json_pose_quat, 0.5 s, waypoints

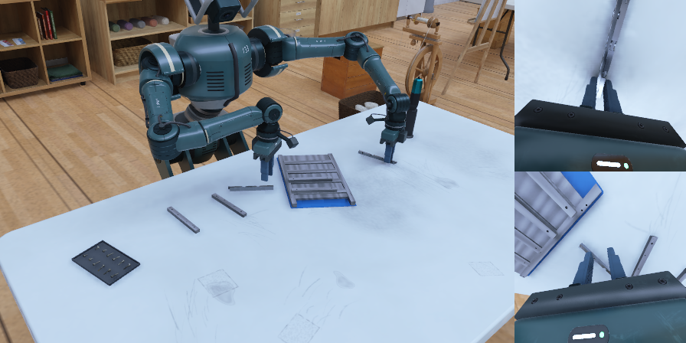R 407 -67 841, 1 1 -100, 48 -88 0, 27. L 486 429 774, 0 1 -100, -30 95 1, 13. Base. Camera 1356 -873 1575, -67 54 -50, 62 79 3
{"right": {"position": [0.407, -0.067, 0.841], "rotation": [0.003, -0.969, -0.247, -0.004], "gripper": 0.027}, "left": {"position": [0.486, 0.429, 0.774], "rotation": [0.002, -0.152, 0.988, 0.004], "gripper": 0.013}, "base": [0.000, 0.000, 0.000]}

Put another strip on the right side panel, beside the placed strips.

{"right": {"position": [0.383, -0.187, 0.812], "rotation": [0.001, -0.998, -0.062, -0.002]}, "left": {"gripper": 0.000}}
